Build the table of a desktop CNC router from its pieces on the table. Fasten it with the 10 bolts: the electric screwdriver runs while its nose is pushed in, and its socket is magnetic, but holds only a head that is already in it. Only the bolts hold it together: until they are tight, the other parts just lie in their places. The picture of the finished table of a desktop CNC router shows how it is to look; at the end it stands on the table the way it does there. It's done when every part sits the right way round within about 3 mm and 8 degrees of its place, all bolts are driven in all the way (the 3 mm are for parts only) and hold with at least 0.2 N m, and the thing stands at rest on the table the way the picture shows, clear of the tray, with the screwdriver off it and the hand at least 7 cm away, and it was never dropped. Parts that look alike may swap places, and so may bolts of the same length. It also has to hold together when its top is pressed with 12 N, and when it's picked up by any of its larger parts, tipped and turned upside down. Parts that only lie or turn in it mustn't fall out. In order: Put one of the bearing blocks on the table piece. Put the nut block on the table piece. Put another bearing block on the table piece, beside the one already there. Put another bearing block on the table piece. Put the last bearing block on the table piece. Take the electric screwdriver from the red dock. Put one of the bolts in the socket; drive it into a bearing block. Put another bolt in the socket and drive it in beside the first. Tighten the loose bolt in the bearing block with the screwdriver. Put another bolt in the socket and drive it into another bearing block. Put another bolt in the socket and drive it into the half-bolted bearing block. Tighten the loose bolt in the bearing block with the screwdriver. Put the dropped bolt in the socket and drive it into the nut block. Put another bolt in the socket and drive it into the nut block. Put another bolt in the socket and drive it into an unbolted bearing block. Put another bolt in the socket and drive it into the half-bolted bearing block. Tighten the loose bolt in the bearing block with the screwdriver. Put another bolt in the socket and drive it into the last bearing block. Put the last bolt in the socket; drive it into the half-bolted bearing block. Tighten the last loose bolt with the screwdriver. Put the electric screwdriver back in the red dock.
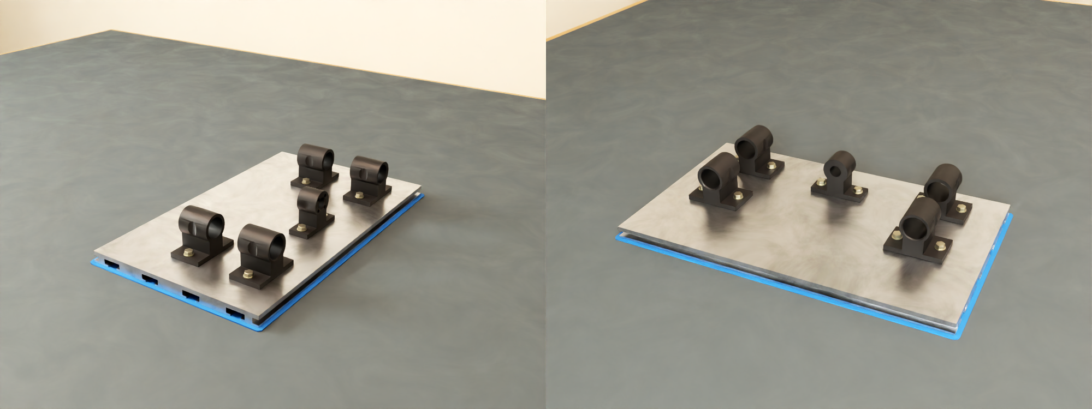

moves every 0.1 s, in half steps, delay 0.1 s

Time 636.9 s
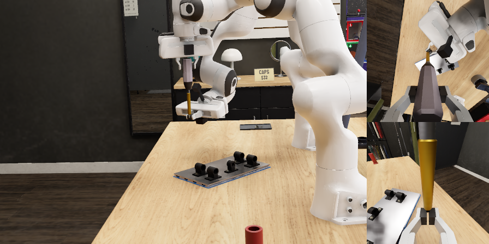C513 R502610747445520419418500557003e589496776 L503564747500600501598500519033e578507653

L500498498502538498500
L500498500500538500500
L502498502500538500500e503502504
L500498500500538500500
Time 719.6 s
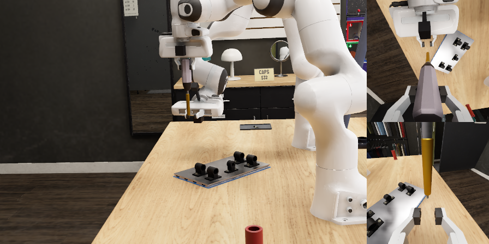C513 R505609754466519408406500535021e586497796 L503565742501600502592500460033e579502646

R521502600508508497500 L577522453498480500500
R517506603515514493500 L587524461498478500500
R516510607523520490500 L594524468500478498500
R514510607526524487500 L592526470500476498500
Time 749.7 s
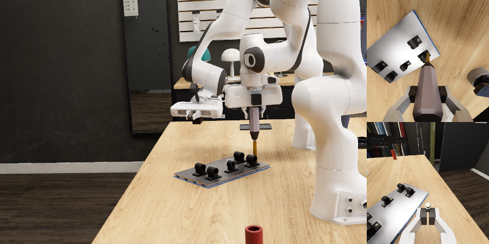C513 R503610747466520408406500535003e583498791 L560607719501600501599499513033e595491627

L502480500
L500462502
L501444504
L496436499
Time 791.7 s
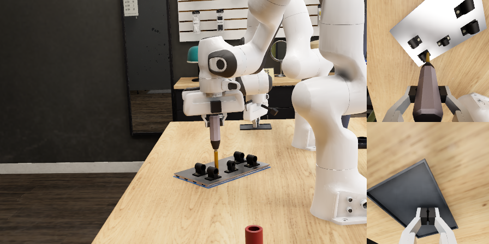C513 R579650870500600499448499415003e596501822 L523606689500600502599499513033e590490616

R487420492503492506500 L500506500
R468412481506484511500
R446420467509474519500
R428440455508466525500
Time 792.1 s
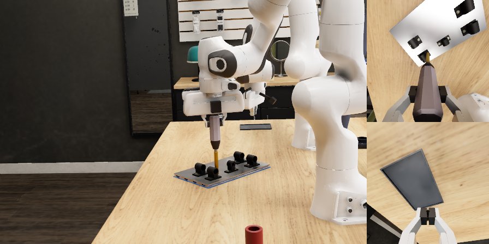C513 R573633867492600504459500409003e608492807 L523606689501600501599499513033e590490617

R421456452509464527500
R419470451507464527500
R418478449505462528500
R416484445503462528500
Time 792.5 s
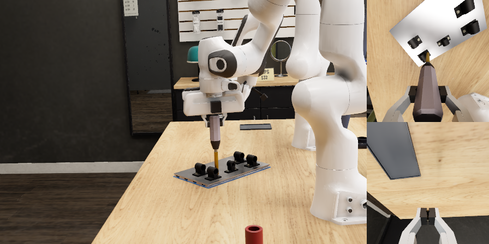C513 R556625856470595504485500401003e610490799 L523606689501600501599499513033e590490617

R412486438501462530500 L500498500
R411488432499460533500 L502486500
R414486425495458533500 L502466502
R422486420491458532500 L501444506e508496462
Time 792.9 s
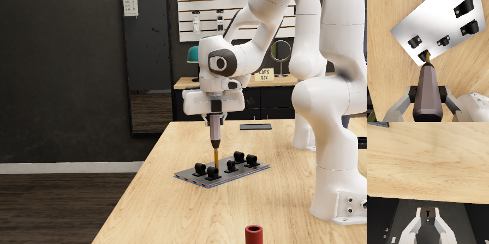C513 R537622842449586493514500401003e608490796 L524603689500600502599499513033e591489614

R431484414489458532500 L495424521500496500500
R438484407487458533500 L490414538500492500500
R445482402485458533500 L484414560500484500500
R453482398483458529500 L478422575500478500500
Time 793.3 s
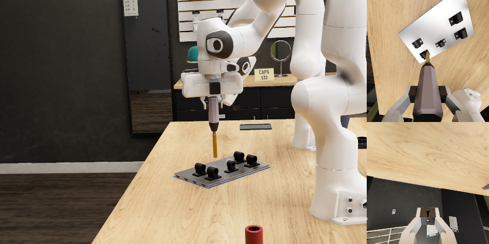C513 R523618823437571470544500410003e607490795 L522587696500600502598499520033e592489611

R462484393480458528500 L475430583498476500500
R467486390478456528500 L474432586500476502500
R473486389476456526500 L472436586500474502500
R479486390473458523500 L472440586500474500500
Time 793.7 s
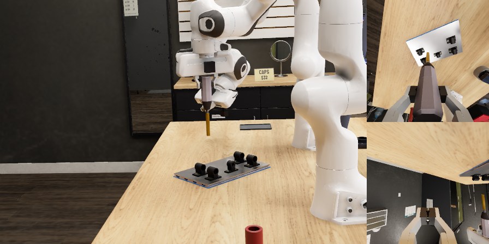C513 R516615800438552441569501428003e603491795 L516573714500600501592500538033e590491623

R481488390473458521500 L470444588500476500500
R481490390471458519500 L468446588500476502500
R479488390470458515500 L464452589502476502500
R480488392472462513500 L464460587502476502500e478542585
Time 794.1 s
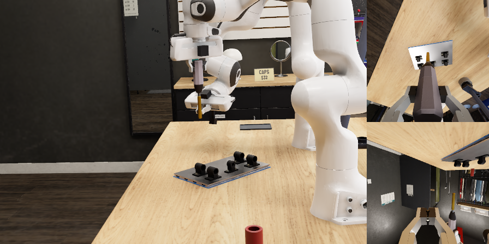C513 R511612776453530417587500451003e593494797 L510562733499600501584500554033e586496639

R478490392479470508500 L462476577500480500500
R475494397487482504500 L466490564500486500500
R475496409492492501500 L471500545
R480500426 L479504530500498502500
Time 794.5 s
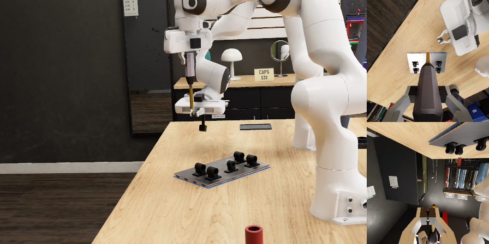C513 R505610755466518408594500465003e585498794 L503559746500600501577500563033e580506654

R483502448 L489502516
R488502465
R495502483
R499500494
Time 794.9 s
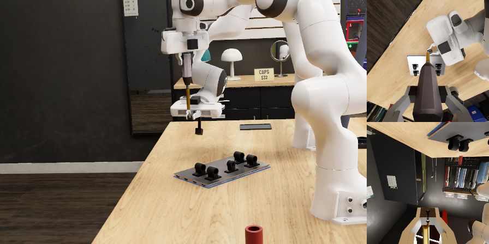C513 R502610747466518408594500465003e583499792 L502559748499600501577500564033e579508656

hold
hold
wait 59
L500500498
L503504495
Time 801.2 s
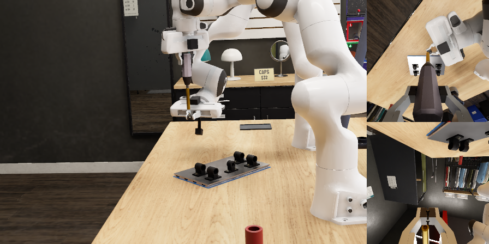C513 R503610747466518408594499465003e583499792 L502560748499600501577500564033e579508656

L505506495
L505508495
L502508498
L502506498
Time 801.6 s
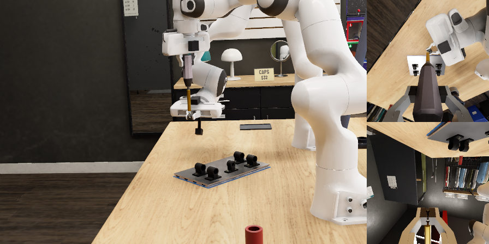C513 R503610747466518408594499465003e583499792 L502562747499600501577500564033e580507655

L502504500
L500504500
L500504500
L500504500
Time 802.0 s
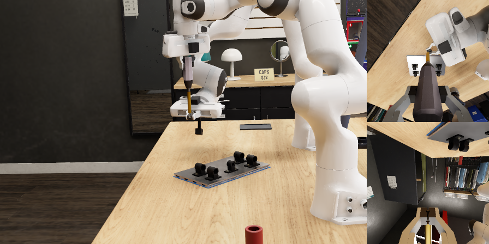C513 R503610747466518408594499465003e583499792 L503563747499600501577500564033e580507655

L500502500502504500500
L500502500500520500500
L500500500500534498500
L500500500500538498500
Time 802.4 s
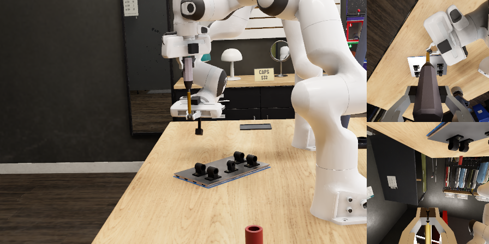C513 R503610747466518408594499465003e583499792 L503563747499600501585500552033e580507654

L500500498502538500500
L500500500500538500500
L500500500500538500500
L500500500500538500500
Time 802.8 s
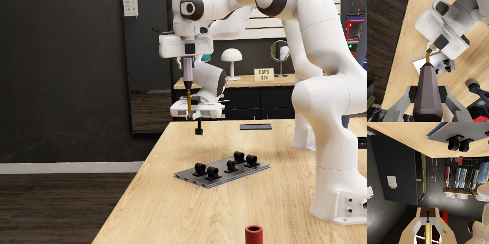C513 R503610747466518408594499465003e583499792 L503563747500600501597500526033e579506654

L500500500500538500500
L500502500500538498500
L500502500500538500500
L502500500500538500500
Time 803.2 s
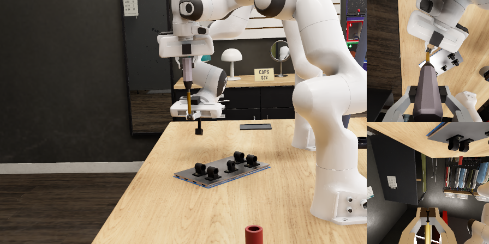C513 R503610746466518408594500465003e583499792 L502564747500600501600500497033e578507653

L500498502500538500500
L500498500502538498500
L500498500500538500500
L502498500500538500500
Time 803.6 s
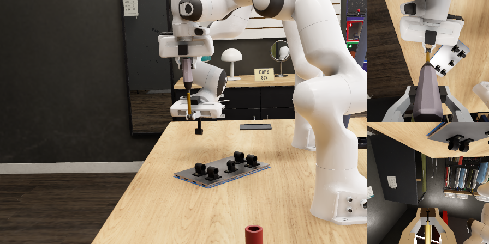C513 R503610747465518408594500465002e583499792 L503564747501600501595500468033e577506653

L500498500500534500500
hold
L500498500500504500500
hold
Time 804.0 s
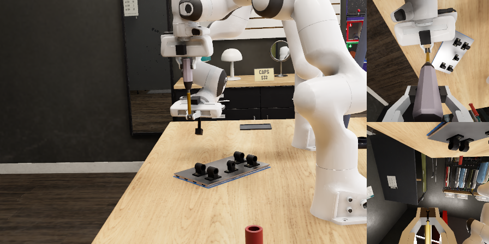C513 R503610747466518408594500465003e583499792 L503564747501600501589500454033e576506652

hold
L500498500500502500500
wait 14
R500500500500500500519
hold
hold
hold
hold
hold
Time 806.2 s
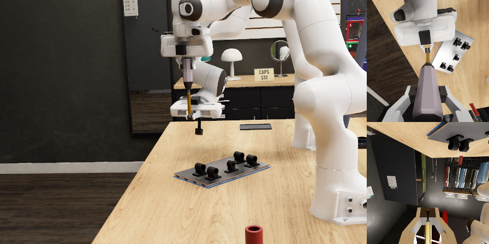C513 R503610747466518408594500465003e583499792 L503564747501600501589500454033e576507652

hold
hold
R501500504 L499498496
R505496517 L495498481
